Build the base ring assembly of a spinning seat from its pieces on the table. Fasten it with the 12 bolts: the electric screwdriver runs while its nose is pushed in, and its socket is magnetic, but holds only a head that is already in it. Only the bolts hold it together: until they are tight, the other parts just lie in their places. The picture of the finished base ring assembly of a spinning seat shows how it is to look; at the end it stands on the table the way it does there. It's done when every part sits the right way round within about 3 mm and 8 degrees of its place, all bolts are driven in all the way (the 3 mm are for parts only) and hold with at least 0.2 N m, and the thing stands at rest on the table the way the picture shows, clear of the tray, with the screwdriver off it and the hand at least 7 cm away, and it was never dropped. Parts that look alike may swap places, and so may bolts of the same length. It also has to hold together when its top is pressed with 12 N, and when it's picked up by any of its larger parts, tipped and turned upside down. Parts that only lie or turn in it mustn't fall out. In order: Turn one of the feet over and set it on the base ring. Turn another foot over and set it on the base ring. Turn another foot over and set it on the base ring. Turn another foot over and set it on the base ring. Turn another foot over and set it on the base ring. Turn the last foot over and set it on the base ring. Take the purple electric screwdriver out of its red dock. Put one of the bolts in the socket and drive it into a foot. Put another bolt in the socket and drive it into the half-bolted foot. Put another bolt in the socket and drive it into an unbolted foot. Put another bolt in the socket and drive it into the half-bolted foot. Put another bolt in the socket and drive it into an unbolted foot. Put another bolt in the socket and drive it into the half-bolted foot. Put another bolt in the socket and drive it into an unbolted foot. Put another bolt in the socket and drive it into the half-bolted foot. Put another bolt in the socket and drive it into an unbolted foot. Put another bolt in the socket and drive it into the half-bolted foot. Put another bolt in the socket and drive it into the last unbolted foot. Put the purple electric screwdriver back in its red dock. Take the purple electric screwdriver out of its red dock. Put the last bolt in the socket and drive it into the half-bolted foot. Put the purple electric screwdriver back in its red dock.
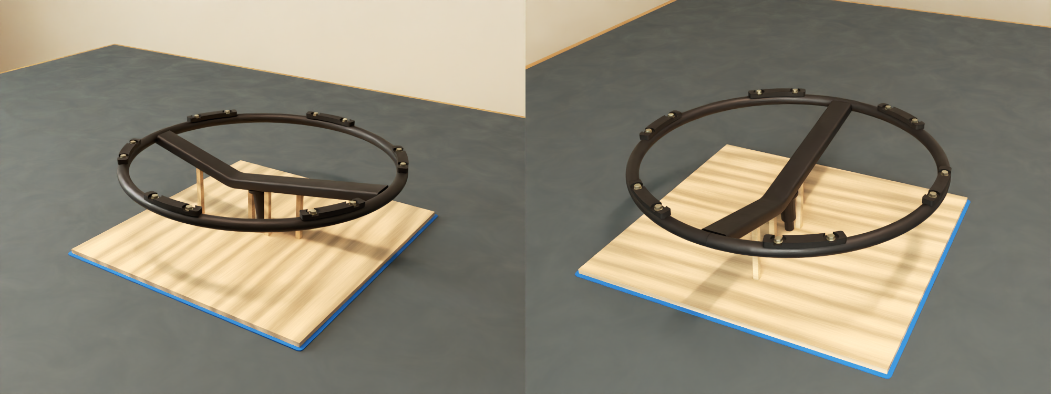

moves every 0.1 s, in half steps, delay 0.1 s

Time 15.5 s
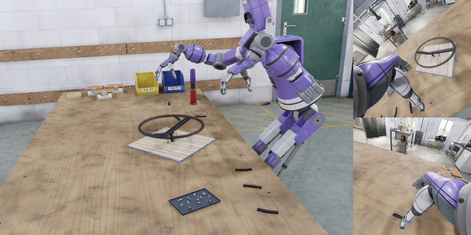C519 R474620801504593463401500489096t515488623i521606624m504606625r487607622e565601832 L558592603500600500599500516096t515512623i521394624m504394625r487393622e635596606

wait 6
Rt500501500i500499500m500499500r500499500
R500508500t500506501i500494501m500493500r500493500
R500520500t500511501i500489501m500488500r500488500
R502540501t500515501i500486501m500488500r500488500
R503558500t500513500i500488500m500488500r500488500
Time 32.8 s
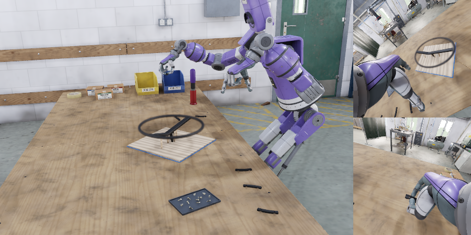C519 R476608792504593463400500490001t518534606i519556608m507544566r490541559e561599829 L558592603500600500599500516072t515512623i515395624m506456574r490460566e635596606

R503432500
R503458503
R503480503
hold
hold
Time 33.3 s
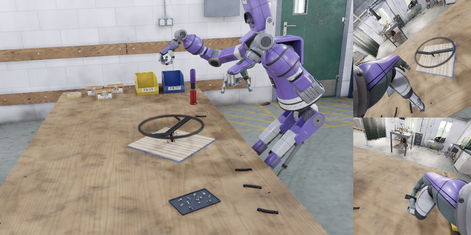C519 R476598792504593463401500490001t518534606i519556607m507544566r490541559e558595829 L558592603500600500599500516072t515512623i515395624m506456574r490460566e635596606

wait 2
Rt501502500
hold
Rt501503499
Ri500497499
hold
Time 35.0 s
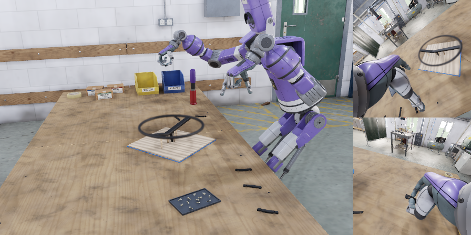C519 R475598780504593463400500490001t518534607i519556608m507544566r490541559e557595816 L556592590500600499599500516072t515512623i515395624m506456574r490460566e633596593

B512537499
B512538499
B512538499
R500500500 B511537500
B511536499
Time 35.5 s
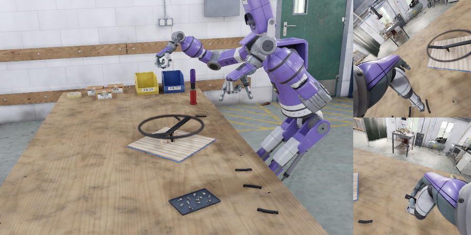C519 R472598760504593463400500490001t518534607i519556608m507544566r490541559e554595796 L553592570500600500599500516072t515512623i515395624m506456574r490460566e630596573

B511533499
B510530499
B508525500
B506521500
Rt500504498 B505516500
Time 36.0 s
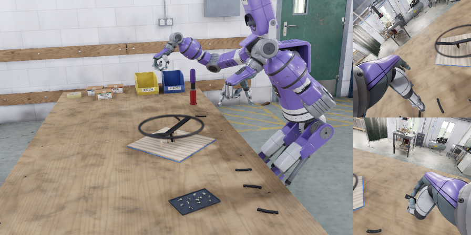C519 R469598744504593463400500490001t518534607i519556608m507544566r490541559e552595781 L550592555500600500599500516072t515512623i515395624m506456574r490460566e627596558

B503510500
B502504500
Rt500503498 B506500500
B514500499
B516500500
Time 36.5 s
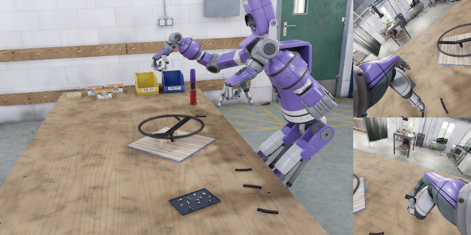C519 R468598742503593463400500491001t518534607i519556608m507544566r490541559e551595778 L549592552500600500599500515072t515512623i515395624m506456574r490460566e626596555

hold
hold
hold
hold
hold
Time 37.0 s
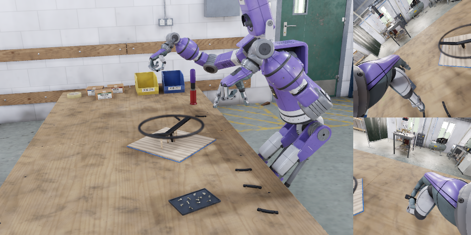C519 R465598741503593463400500490001t518534607i519556608m507544566r490541559e547595777 L546592551500600500599500516072t515512623i515395624m506456574r490460566e622596555

hold
hold
hold
hold
hold
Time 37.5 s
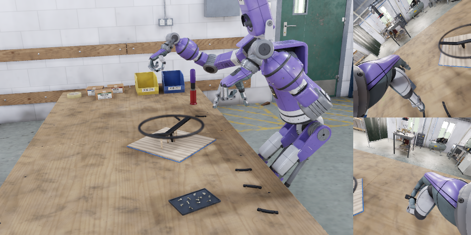C519 R464598741504593463400500490001t518534607i519556608m507544566r490541559e547595777 L545592551500600500599500516072t515512623i515395624m506456574r490460566e622596555

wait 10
Rt500504498
R498498496496504499500 L496498505504498501500t500495502i500511502
R495492488490510496500 L490496515509498502500t500489502i500517502
R490484475480518490500t500503498i500497499 L476494530519494506500t500489501i500516501
R485472460468528485500 L461492551532490509500t500488500i500511500
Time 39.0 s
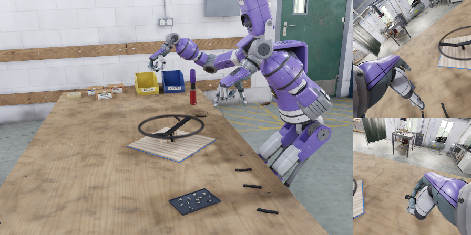C519 R464597739503591459400502495001t518534606i519556608m507544566r490541559e545595776 L544592554499600504599501517057t515505625i515408626m506456574r490460566e621595554

R481466449458538481500 L449488564542488513500t500490500i500511500
R481464443453542480500t500504498 L444486570546486514500t500489500i500511500
R482466442452542479500 L441488576549486514500t500489500i500511500
R482466439452542479500 L438488579550486512500t500490500
R482464436449542479500 L436490582552488511500t500491500i500506500
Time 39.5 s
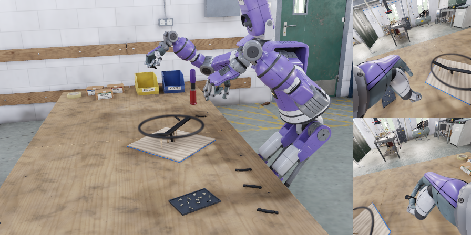C519 R459587724497568427406523524000t517534606i518556608m507544566r490541559e539598768 L530589572486591540596502528032t515488625i515425626m506456574r490460566e618592553

R484464433449542482500 L436490582552490508500t500491500i500505500
R488468426449540485500 L435490584552492508500t500498499i500506499
R494470412447538488500 L432488584551492505500t501485496i502518495m500500498r500500498e460500500
R501474405447534493500 L432488584550494504500t502472491i504529489m500500497r500500497
R508474400449530500500 L429488587551496502500t502471491i504527489m500500497
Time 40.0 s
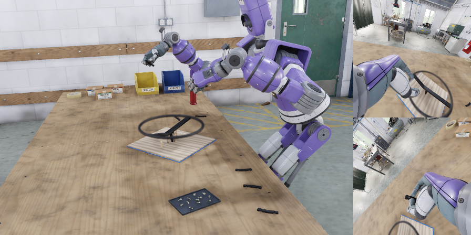C519 R455577704475531408422550538000t517534606i518556608m507544566r490541559e536606756 L513585595478565573593492535009t516473623i516441623m506456573r490460565e609591553

R516478400452522506500 L431490588550496501500t499509503i498484505m500500502r500500502
R526484398457512510500 L431490588547498498500m500500502
R535490400461500514500 L432490587545502494500m500500503
R538496405467490516500t501503499 L432488587543504493500m500500501
R544502411470480519500e531550458 L433490588543504493500
